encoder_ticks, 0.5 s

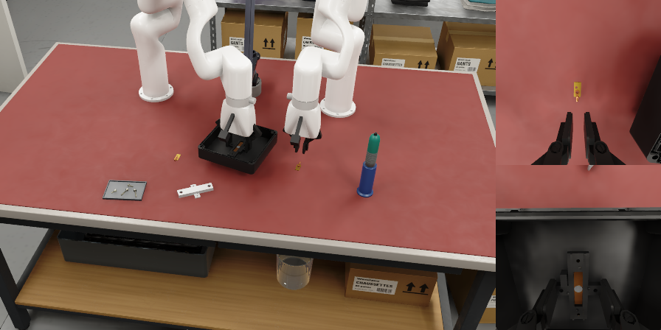R joints 57 17 -9 126 2 37 65, 384 28 821, 2 -1 -100, -30 -95 0, 58. L joints 27 -8 -9 156 -2 32 11, 377 221 829, 0 0 -100, -17 -99 0, 15. Camera 1718 254 1869, -76 -11 -64, -15 99 0
2698,2244,1947,3479,2071,2467,2783,58,2360,1956,1948,3822,2026,2412,2168,15

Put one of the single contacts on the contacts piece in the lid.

2697,2242,1947,3480,2071,2468,2783,70,2360,1956,1948,3822,2025,2412,2168,15
